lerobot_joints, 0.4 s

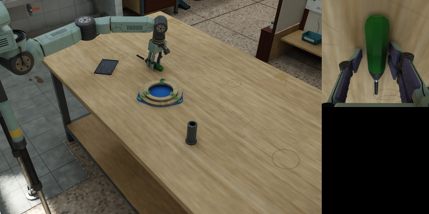R joints -12 95 94 50 92 97 48, 886 -108 25, -2 20 -98, -100 -8 1, 50. Torso joints 581. Base. Camera -43 -1311 927, 49 61 -62, 78 -63 0
{"j1.pos": -11.7, "j2.pos": 94.6, "j3.pos": 94.5, "j4.pos": 49.7, "j5.pos": 91.8, "j6.pos": 97.3, "j7.pos": 48.2, "grip.pos": 42, "t1.pos": 581.0, "forward.pos": 0.0, "left.pos": 0.0, "turn_left.pos": 0.0}

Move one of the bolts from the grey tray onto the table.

{"j1.pos": -11.6, "j2.pos": 95.6, "j3.pos": 94.1, "j4.pos": 49.4, "j5.pos": 91.4, "j6.pos": 98.2, "j7.pos": 48.5, "grip.pos": 42, "t1.pos": 581.1, "forward.pos": 0.1, "left.pos": 0.0, "turn_left.pos": 0.0}
